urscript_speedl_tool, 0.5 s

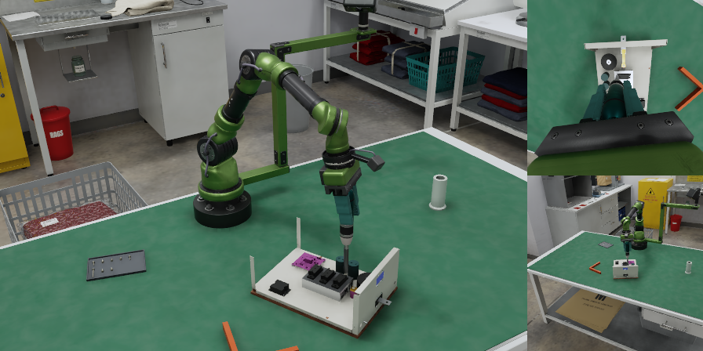R 160 687 1128, 17 98 -8, -45 1 -89, 31. Camera 905, -2 46 89, 100 4 0

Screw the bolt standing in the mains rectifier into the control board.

speedl(in_tool([-0.002, -0.001, -0.002, 0.00, 0.00, 0.00]), a=5)
rq_move(255)
